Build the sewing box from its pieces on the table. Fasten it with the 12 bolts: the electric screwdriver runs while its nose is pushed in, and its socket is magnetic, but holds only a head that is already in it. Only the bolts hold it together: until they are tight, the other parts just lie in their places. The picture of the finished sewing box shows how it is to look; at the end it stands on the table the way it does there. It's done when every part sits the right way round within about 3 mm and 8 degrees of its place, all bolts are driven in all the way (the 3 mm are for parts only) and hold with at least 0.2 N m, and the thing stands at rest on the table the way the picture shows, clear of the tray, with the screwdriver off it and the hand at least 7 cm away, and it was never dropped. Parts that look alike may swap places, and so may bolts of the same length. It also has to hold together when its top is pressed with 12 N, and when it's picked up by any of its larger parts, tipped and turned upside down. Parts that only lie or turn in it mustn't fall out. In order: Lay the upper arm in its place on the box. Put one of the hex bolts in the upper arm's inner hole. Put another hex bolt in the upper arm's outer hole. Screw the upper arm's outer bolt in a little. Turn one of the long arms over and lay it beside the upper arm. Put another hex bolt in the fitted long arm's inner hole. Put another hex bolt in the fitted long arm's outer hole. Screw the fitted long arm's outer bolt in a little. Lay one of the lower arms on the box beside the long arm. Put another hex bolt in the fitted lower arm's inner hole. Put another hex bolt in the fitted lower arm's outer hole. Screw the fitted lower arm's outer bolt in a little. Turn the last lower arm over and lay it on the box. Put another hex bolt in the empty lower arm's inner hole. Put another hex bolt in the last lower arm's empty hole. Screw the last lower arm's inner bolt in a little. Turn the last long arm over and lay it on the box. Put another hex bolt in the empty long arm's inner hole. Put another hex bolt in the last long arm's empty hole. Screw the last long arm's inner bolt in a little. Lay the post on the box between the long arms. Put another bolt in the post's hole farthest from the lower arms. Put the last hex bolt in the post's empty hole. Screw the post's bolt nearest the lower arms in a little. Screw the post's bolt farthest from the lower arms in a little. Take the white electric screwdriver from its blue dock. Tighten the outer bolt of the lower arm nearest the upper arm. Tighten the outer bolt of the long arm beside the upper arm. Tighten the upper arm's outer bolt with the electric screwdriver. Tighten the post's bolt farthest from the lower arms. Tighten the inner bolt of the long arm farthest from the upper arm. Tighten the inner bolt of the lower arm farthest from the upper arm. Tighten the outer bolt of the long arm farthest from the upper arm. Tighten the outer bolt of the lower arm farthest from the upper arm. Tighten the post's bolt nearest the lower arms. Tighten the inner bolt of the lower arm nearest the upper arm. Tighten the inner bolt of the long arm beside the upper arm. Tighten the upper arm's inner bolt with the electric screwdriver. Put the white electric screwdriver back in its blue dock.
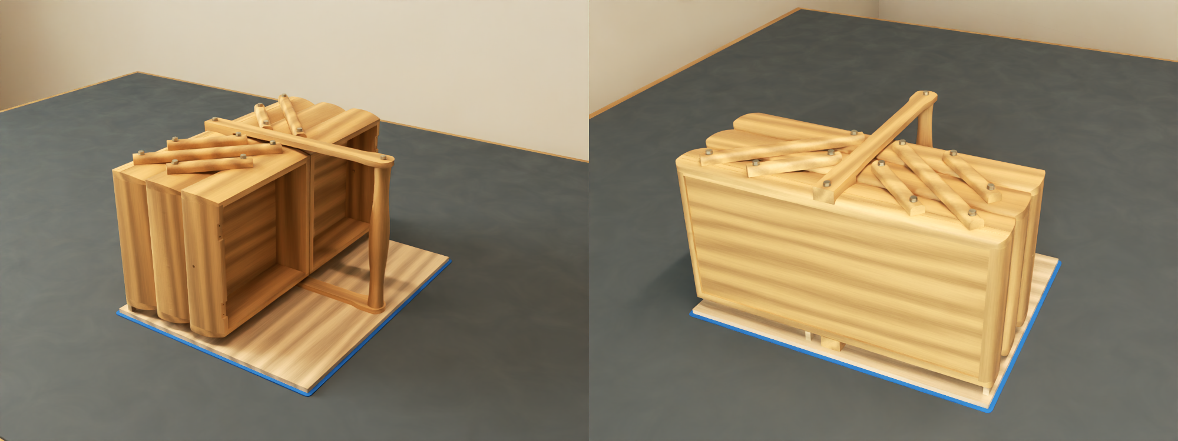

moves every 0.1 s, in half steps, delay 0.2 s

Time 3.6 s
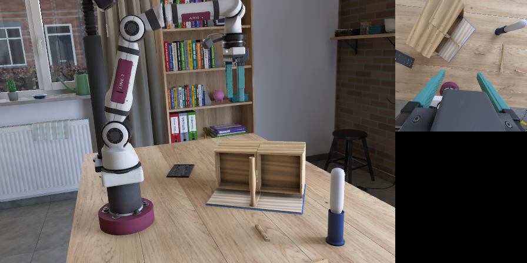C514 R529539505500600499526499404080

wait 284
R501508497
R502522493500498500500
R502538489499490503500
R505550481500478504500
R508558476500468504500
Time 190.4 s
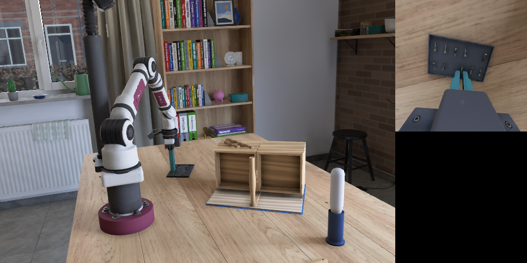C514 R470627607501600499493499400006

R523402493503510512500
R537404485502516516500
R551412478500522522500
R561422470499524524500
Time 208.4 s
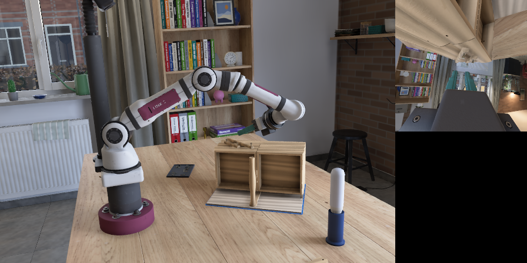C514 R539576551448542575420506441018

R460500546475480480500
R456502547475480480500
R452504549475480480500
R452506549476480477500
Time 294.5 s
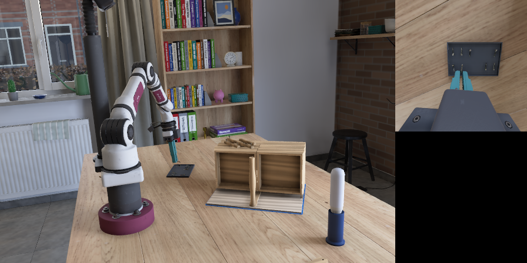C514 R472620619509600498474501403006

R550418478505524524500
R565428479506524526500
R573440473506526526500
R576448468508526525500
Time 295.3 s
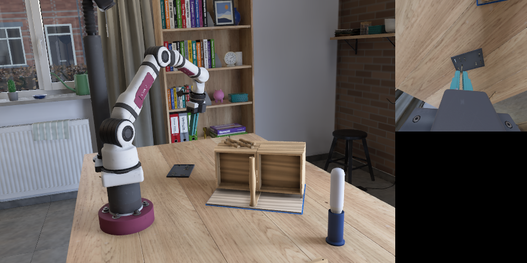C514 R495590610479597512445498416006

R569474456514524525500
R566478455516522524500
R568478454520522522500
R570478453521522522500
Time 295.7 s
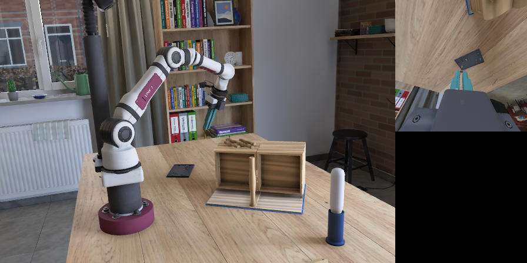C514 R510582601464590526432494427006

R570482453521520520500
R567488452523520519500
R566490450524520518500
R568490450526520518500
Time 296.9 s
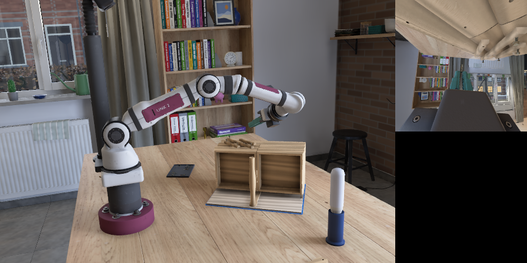C514 R552575569459541582410496457006

R517512483514506503500
R509514490508504503500
hold
R502502499500500500500
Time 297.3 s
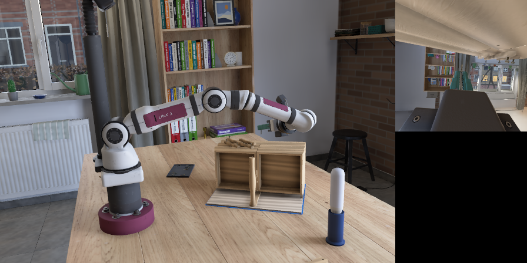C514 R558576562464526589407499463006

R500500500
hold
hold
hold
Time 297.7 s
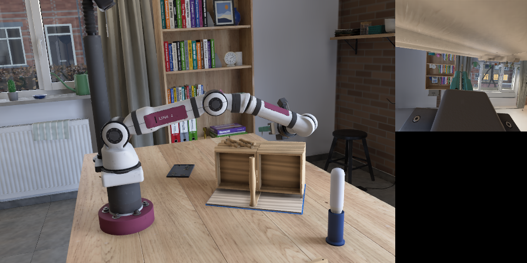C514 R559577561465524590407499464006

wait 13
R493502492
R480502482
R471502475
R468504474
R472504479
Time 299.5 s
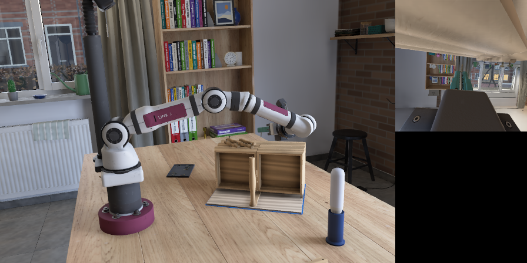C514 R557577560465524591407499464006

R479502485
R486504491
R491508493
R493510494
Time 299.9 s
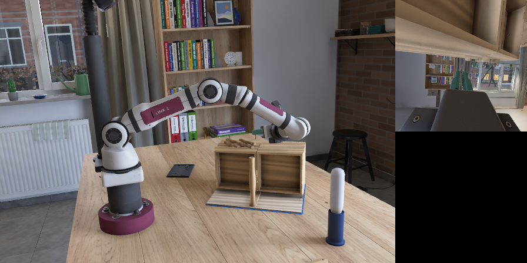C514 R551578555465524591407499464006

R496508495
R499506496
R499504496
R499504498
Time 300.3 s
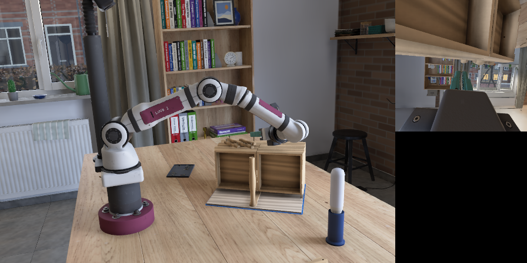C514 R550580554465524590407499464006

R500504500
R500504500
R500506500
R500508500
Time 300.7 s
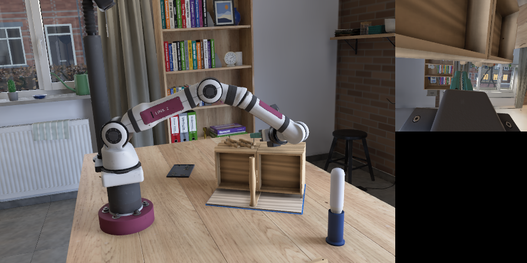C514 R550580554465524590407499464006

hold
hold
hold
hold
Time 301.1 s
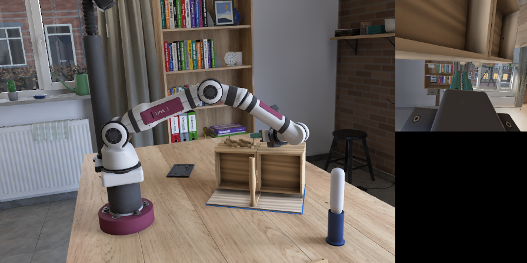C514 R550580553465523591407499464006

hold
R499506503
R499504503
R497502503
R495502504
hold
R498502501
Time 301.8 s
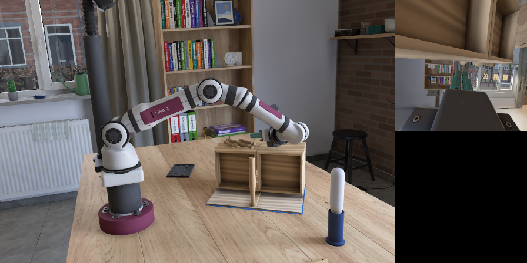C514 R549580554465524591407499464006

R499502498
R501502497
hold
R504502499
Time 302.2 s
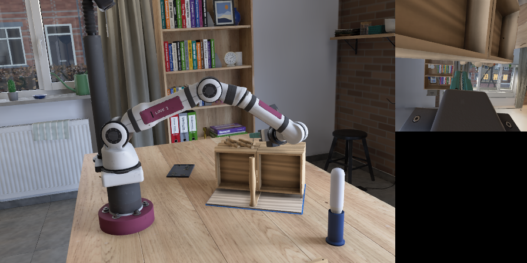C514 R549580554465524591407499464006

R503502501
R501502504
hold
R499502503
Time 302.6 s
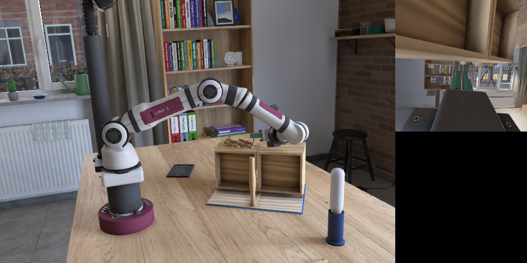C514 R549580554464524590407499464006

hold
R496502501
R498502501
R499504498
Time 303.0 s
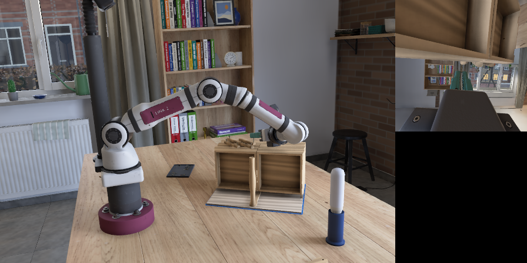C514 R549580554465524590407499464006

R501506497
hold
hold
hold
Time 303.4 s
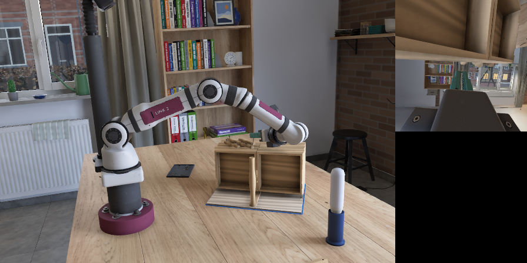C514 R549580554464523591407499464006

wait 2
R499504498
R501502497
R500502496
R500500494
R500500496
R503500501
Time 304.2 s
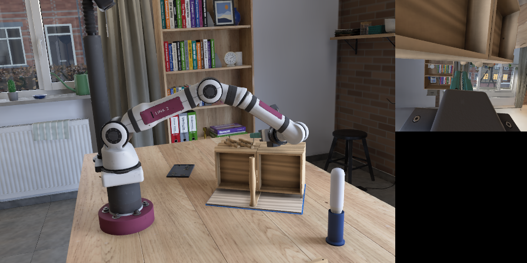C514 R549580554465523591407499464006

hold
R501500504
R500500504
R498500505
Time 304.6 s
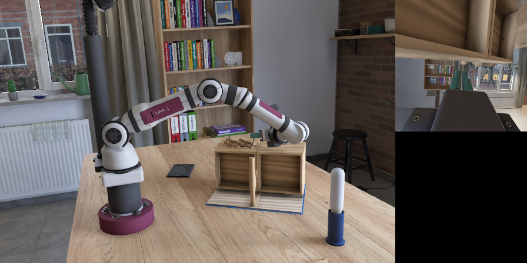C514 R550580553464524590407499464006

R494500502
R495500498
hold
R499502496
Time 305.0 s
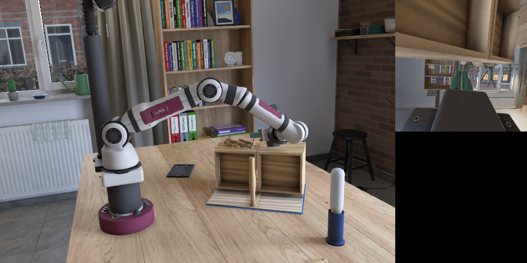C514 R549580554465524590407499464006

R500502496
hold
R502502499
R501502504
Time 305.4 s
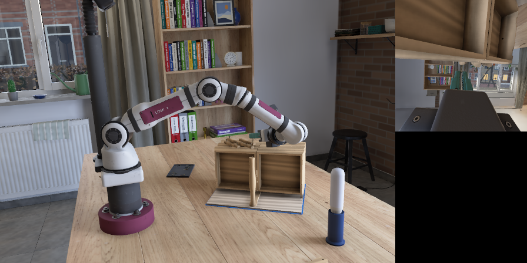C514 R549581554465524590407499464006

R501502504
hold
hold
hold
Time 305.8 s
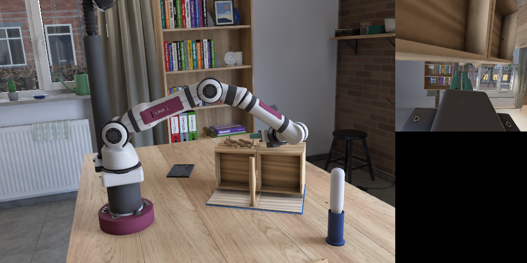C514 R549581554465524590407499464006

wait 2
R500502500
R500504500
R500506500
R500506500
R500506500
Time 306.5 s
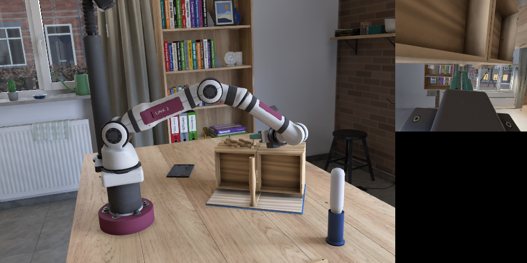C514 R549582554465524590407499464006

R500506500
hold
R499502503
R500500500
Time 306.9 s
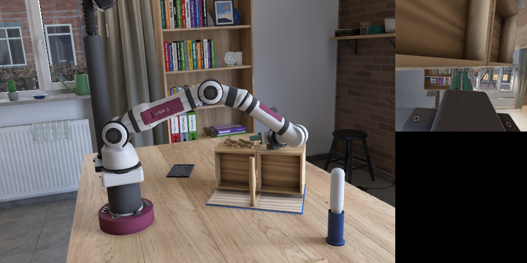C514 R549583554465524590407499464006

R501500497
R500502496
R499502498
hold
R501502504
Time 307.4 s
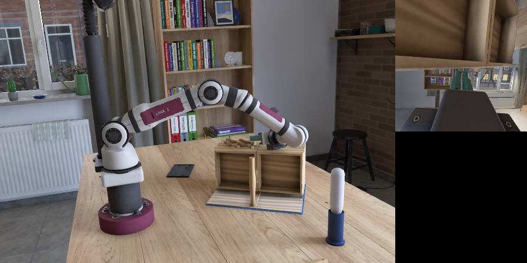C514 R549583553465524591407499464006

hold
R500502500
hold
R498504501
